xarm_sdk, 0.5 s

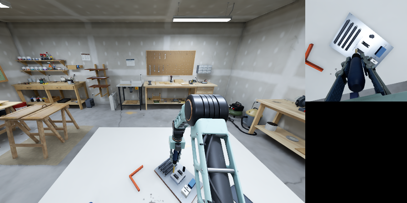R 531 -23 202, 0 0 -100, 0 -100 0, 29. Base. Camera 13 135 851, 93 0 -37, 0 -100 0
arm.set_servo_cartesian([531.4, -23.0, 202.1, 179.8, 0.2, 0.1])
arm.set_gripper_position(180)
base.move(0.0, 0.0, 0.0)

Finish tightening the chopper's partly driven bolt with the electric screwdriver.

arm.set_servo_cartesian([532.9, -22.4, 196.9, 179.9, -0.1, 0.1])
arm.set_gripper_position(94)
base.move(0.0, -0.1, 0.0)
